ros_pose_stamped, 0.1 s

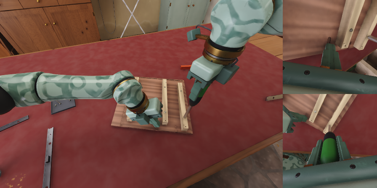R 422 -203 937, 0 0 -100, 50 -87 0, 30. L 416 -94 782, -15 -48 -87, -26 -83 50, 0. Base. Head -8 50. Camera 217 -10 1206, 64 -9 -77, -13 -99 0
right_pose: {position: {x: 0.4222, y: -0.2028, z: 0.9371}, orientation: {x: 0.966, y: 0.259, z: -0.001, w: 0.001}}
right_gripper: {position: 0.0301}
left_pose: {position: {x: 0.4164, y: -0.0943, z: 0.7824}, orientation: {x: 0.955, y: -0.146, z: -0.038, w: 0.256}}
left_gripper: {position: 0.0000}
base: {forward: 0.0000, left: 0.0000, turn_left: 0.000}
head: {pan: -0.133, tilt: 0.874}

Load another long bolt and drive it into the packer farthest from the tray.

right_pose: {position: {x: 0.4227, y: -0.2030, z: 0.9335}, orientation: {x: 0.966, y: 0.259, z: -0.001, w: -0.001}}
right_gripper: {position: 0.0203}
left_pose: {position: {x: 0.4159, y: -0.0943, z: 0.7779}, orientation: {x: 0.955, y: -0.146, z: -0.040, w: 0.254}}
head: {pan: -0.131, tilt: 0.874}
